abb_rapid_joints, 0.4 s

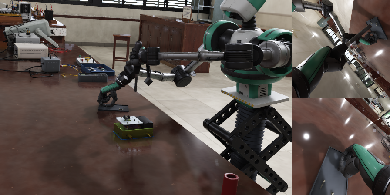R joints 34 31 -20 89 12 -71 44, 615 -306 -2, 5 4 -100, 91 -42 3, 0, tips 17 40 106, 19 53 108, 7 44 74, -10 40 66, -21 39 60. L joints 101 27 -100 81 -2 33 -4, 594 -126 275, 64 -76 -10, 76 63 14, 0, tips 35 -64 103, 20 -39 66, 5 -38 66, -10 -34 62, -22 -32 59. Torso joints 211. Base. Camera 1105 1400 540, -37 -89 -26, -93 36 8
T_ROB_R: MoveAbsJ [33.6,30.8,-20.1,89.0,12.2,-71.2,44.3], vmax, fine, tool0;
T_ROB_R: g_MoveTo 0.0;
T_ROB_R: Set_thumb [17.5,40.1,106.3];
T_ROB_R: Set_index [19.3,53.3,107.9];
T_ROB_R: Set_middle [6.7,43.6,74.3];
T_ROB_R: Set_ring [-9.6,39.9,66.0];
T_ROB_R: Set_little [-20.9,39.1,59.5];
T_ROB_L: MoveAbsJ [101.5,27.1,-99.5,80.9,-1.8,33.2,-3.6], vmax, fine, tool0;
T_ROB_L: g_MoveTo 0.0;
T_ROB_L: Set_thumb [34.9,-64.4,102.7];
T_ROB_L: Set_index [20.2,-39.4,65.7];
T_ROB_L: Set_middle [5.4,-38.0,66.1];
T_ROB_L: Set_ring [-9.8,-34.3,61.6];
T_ROB_L: Set_little [-22.2,-32.5,58.5];
Set_torso [210.6];
Set_base [0.0,0.0,0.0];

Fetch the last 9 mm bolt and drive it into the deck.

T_ROB_R: MoveAbsJ [33.4,30.8,-20.1,89.0,12.2,-71.0,44.3], vmax, fine, tool0;
T_ROB_R: Set_thumb [17.5,41.6,105.0];
T_ROB_R: Set_index [19.3,51.1,106.6];
T_ROB_R: Set_middle [6.6,43.6,71.3];
T_ROB_R: Set_ring [-9.6,39.9,63.0];
T_ROB_R: Set_little [-20.9,39.1,56.9];
T_ROB_L: MoveAbsJ [101.9,27.0,-99.8,80.9,-1.8,33.2,-3.0], vmax, fine, tool0;
T_ROB_L: Set_thumb [34.4,-65.4,102.1];
T_ROB_L: Set_index [20.5,-45.4,57.8];
T_ROB_L: Set_middle [5.3,-45.2,59.2];
T_ROB_L: Set_ring [-11.4,-41.4,54.7];
T_ROB_L: Set_little [-22.2,-40.5,49.5];
